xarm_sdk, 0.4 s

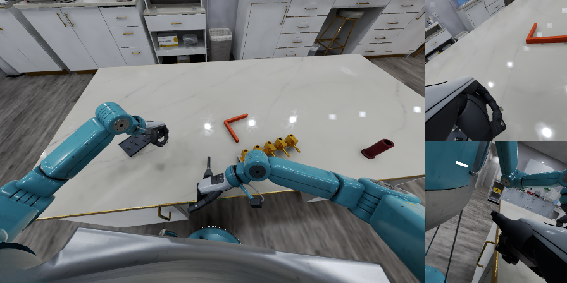R 260 41 24, -36 18 -92, 1 98 19, 0, tips 66 95 79, 21 37 75, 4 36 73. L 467 234 49, -21 -21 -95, -98 8 20, 0, tips 18 -41 106, 19 -54 108, 7 -45 63. Base. Camera 163 7 532, 57 6 -82, 10 -100 0
right.set_servo_cartesian([259.9, 41.3, 23.8, 168.4, -20.8, -176.6])
right.set_gripper_position(0)
right.move_thumb(66.4, 94.8, 79.2)
right.move_index(21.0, 37.3, 74.7)
right.move_middle(4.4, 35.7, 73.1)
left.set_servo_cartesian([467.1, 233.7, 48.5, 168.4, -13.0, -92.0])
left.set_gripper_position(0)
left.move_thumb(18.4, -40.9, 105.8)
left.move_index(18.9, -53.8, 107.6)
left.move_middle(6.6, -44.8, 63.0)
base.move(0.0, 0.0, 0.0)

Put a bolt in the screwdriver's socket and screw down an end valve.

right.set_servo_cartesian([260.3, 41.1, 24.6, 168.4, -20.4, -176.6])
right.move_thumb(64.1, 95.9, 79.5)
right.move_index(21.6, 38.9, 65.3)
right.move_middle(4.9, 38.1, 64.1)
left.set_servo_cartesian([468.0, 195.7, 46.0, 168.6, -17.4, -108.8])
left.move_thumb(19.4, -52.9, 98.8)
left.move_index(21.8, -40.8, 98.7)
left.move_middle(6.5, -44.8, 63.7)
